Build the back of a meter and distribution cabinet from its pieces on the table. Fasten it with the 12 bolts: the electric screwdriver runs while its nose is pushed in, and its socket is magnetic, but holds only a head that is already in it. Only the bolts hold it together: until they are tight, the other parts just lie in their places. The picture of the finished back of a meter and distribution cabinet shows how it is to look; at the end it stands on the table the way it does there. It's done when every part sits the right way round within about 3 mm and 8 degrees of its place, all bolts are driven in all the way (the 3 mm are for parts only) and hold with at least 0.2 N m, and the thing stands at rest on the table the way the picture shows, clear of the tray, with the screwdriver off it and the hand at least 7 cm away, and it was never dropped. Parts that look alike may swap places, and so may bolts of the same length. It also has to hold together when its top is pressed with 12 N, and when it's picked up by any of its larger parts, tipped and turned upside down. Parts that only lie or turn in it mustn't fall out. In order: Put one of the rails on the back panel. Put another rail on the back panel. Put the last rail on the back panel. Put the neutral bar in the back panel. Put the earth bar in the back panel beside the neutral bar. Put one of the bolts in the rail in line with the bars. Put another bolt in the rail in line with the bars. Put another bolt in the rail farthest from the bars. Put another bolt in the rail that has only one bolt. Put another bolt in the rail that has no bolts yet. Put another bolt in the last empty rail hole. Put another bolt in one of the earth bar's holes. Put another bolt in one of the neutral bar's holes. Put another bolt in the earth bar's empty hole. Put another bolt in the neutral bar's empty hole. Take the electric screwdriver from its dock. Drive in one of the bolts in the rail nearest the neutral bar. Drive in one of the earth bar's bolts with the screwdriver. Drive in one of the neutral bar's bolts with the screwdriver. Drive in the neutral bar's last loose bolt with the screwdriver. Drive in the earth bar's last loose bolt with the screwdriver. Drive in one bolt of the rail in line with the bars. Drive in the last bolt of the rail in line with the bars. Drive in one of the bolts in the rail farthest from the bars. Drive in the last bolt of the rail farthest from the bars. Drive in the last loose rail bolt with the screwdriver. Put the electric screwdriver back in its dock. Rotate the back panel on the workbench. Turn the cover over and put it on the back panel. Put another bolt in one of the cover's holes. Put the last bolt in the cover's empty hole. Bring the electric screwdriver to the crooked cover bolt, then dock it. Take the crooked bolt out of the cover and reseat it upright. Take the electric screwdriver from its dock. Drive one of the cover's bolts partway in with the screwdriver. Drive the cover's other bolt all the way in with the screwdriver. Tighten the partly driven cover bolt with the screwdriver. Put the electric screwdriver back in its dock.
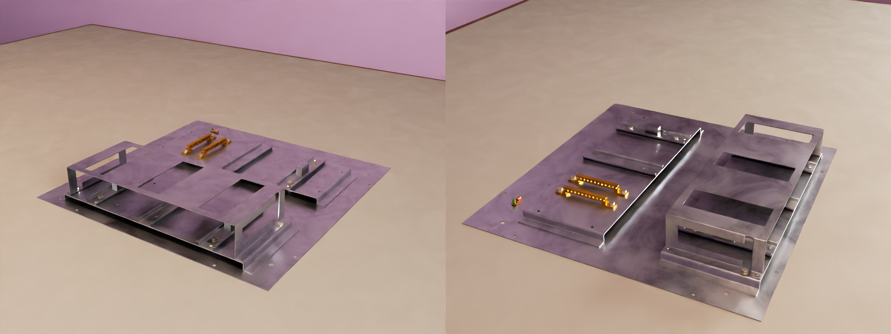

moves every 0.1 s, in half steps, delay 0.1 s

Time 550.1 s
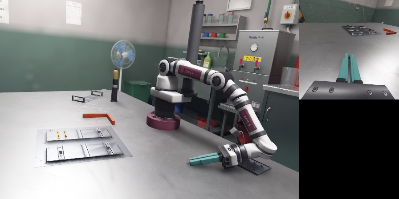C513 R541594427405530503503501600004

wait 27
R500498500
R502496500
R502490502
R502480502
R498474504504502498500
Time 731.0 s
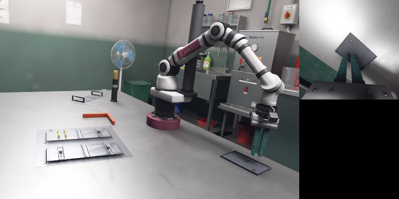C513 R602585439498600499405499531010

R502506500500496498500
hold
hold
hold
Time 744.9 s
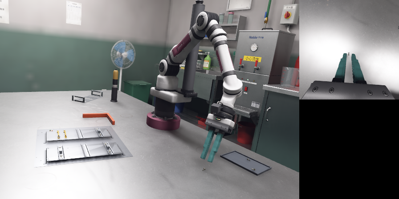C513 R553586422472592473430500572015

R509498509459500541500
R511504509455500545500
R513508509453500545500
R510514507459500539500
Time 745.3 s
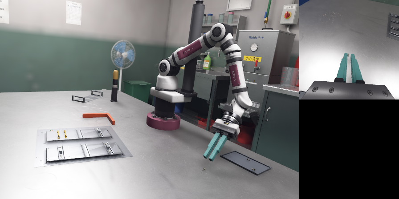C513 R555586424444563446431501572010

R504518506470500530500
R500514502481500519500
R498510498491500509500
R496508498498500504500
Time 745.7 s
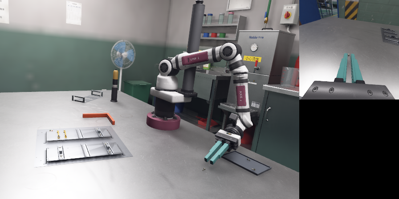C513 R556589424434539435431502572010

hold
hold
R500500500500500500500
hold
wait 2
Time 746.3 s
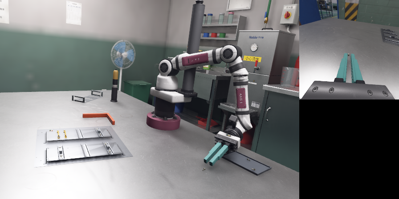C513 R555590424434537435431501572010

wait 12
R498502498
R496504496
R493506491
R491510489
R489512487500498502500
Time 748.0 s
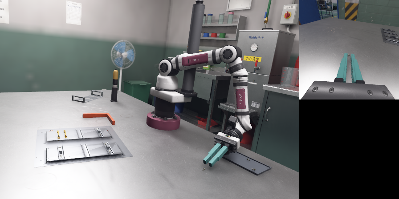C513 R555591423434537435431501572010

R489510487
R493508491
R496506496
R496502498
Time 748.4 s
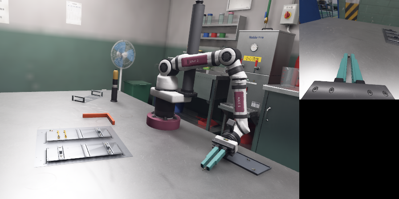C513 R552593420434537435430501571010

R498502498
R498502498
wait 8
R500500498
R500496498
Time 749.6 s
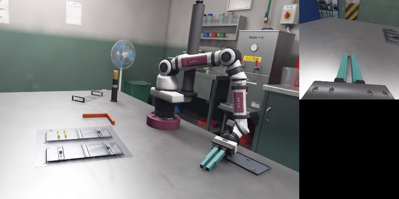C513 R552594420434537435430501571010

hold
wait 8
R500500500500500500490
hold
hold
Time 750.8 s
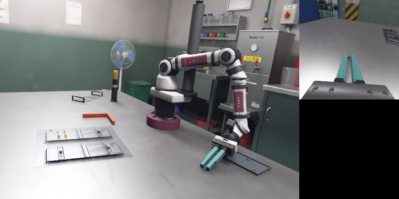C513 R552593420434537435430501571010

hold
hold
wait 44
R500496500
R500490502
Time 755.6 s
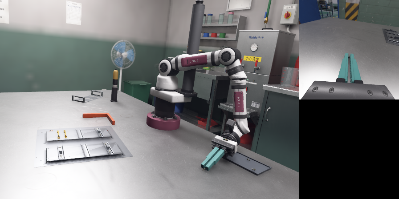C513 R552593420434537435430501571005

R502482502
R500476504498504498500
R489472509496512494500
R473470512493522489500
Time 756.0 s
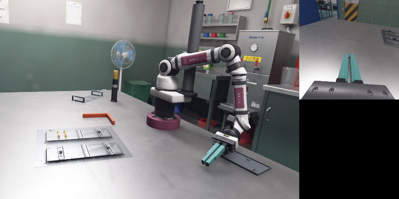C513 R552590420434537435431502572005

R451474516487536481500
R434480521482546475500
R424482524478554470500
R418484526474560470500
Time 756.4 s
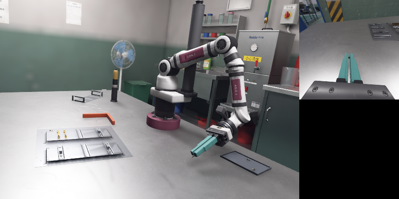C513 R543584424425542449451518585004

R416488524472562472500
R418490524472562474500
R420490522470562474500
R420490522468562476500
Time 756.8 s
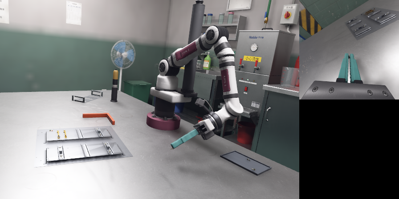C513 R525581428418552474498542591004

R420490524467564480500
R422490524467564482500
R424492524467564482500
R424494526467564484500
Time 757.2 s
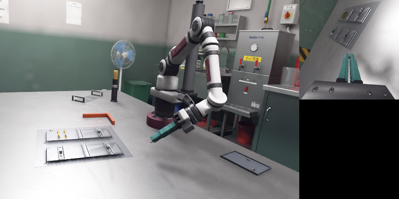C513 R506578433423564501550559563004

R426496527467564488500
R430496523467564490500
R430496519467564492500
R428498519467562492500
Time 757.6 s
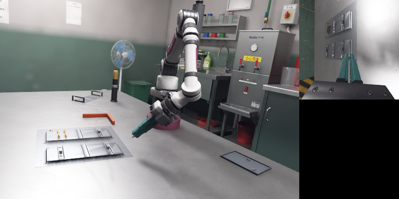C513 R490577438435574518576563516004

R431498515466562493500
R435498513468562496500
R431502513468562498500
R427504513468564498500
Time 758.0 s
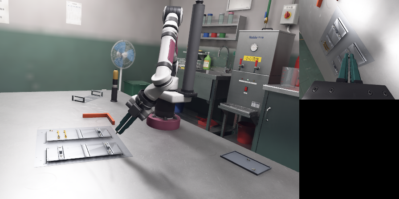C513 R476577441448582526576558470004

R427500515468564498500
R429498515468564500500
R429502513470564502500
R429504511472564502500
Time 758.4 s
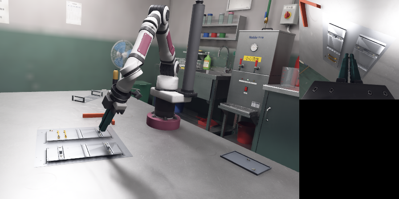C513 R458577445465590526546541422004

R431504513470564502500
R433504515470564504500
R431504515472564504500
R427506511472564504500
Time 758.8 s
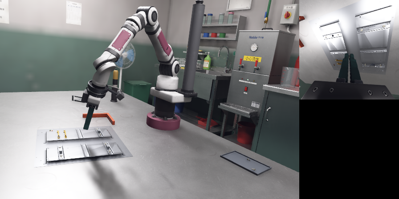C513 R445577449475594522507524403004

R431510511474562504500
R439514510476554504500
R453522507482540505500
R469528506488528503500
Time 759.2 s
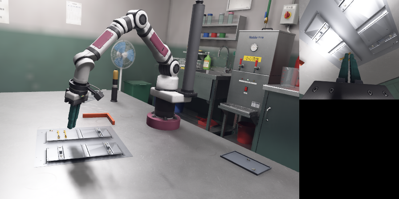C513 R429580452481597512459503409004

R486530503494514502500
R496526498
R500516498
R500508500
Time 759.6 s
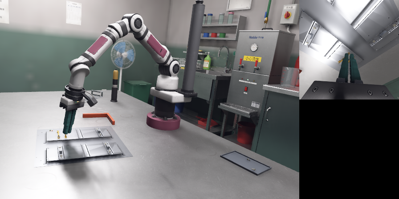C513 R426586453481598510451500413004

hold
hold
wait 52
R502502500
R502504500498502500500
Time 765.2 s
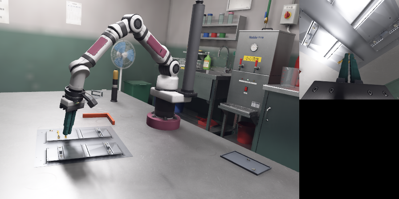C513 R426587453481598510451500413004

R502506500
R502508500
R502508500
R502506500
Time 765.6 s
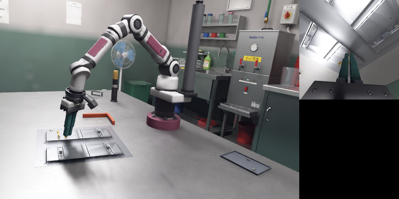C513 R427588453481598510450499413004

R500506500
hold
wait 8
R500502500
hold
